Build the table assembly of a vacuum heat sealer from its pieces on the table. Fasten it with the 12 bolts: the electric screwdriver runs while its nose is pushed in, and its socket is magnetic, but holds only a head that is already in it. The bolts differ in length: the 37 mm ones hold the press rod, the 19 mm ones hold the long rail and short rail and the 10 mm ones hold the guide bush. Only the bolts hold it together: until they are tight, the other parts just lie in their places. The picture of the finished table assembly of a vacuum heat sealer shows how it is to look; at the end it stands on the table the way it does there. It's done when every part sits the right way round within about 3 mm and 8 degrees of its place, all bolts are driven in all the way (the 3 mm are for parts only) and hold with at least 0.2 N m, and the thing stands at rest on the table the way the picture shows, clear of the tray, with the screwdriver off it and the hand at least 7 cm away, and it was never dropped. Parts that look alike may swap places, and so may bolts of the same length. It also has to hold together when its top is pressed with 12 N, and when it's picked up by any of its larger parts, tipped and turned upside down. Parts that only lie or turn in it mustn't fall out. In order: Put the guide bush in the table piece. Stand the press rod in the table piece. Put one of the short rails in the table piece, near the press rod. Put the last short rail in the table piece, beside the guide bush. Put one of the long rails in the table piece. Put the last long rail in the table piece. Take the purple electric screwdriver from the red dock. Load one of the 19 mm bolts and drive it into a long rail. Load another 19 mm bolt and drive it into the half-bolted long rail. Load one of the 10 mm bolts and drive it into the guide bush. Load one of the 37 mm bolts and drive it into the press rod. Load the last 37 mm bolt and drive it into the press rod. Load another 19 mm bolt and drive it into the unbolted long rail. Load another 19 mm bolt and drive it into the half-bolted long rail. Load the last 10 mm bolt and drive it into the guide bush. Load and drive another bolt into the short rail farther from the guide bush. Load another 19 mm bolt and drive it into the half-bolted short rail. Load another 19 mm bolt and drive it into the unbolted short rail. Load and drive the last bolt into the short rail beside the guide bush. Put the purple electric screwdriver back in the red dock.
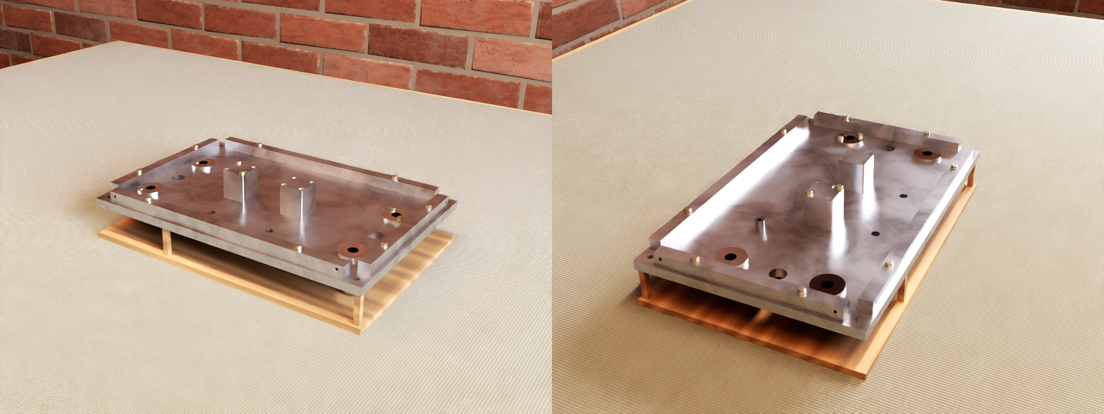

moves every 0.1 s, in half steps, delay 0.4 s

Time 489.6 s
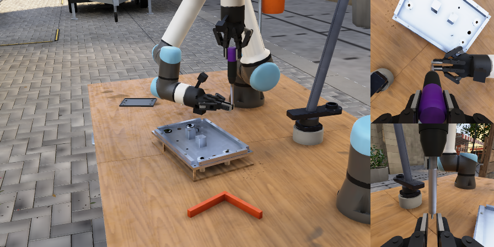C522 R535630604585510449449499414012 L538585603501600503414499551031

R467500527508502503503 L500492500
R453504543517502506503 L500490498
R442508559527502508497 L499490492
R439512569536504513500 L497494478
R441516573542506514500 L494500460
R440518575545508516500 L490508441
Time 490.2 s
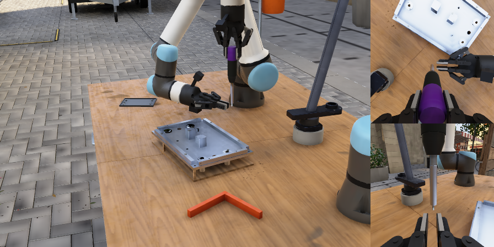C522 R530629608585513448448501415012 L538584603501600503414499551031

R434520580547510518500 L488514425
R436518580545512518500 L486518415
R437518582545514520500 L485518409
R437520582543516520500 L485518407
R434520580543516520500 L485518409
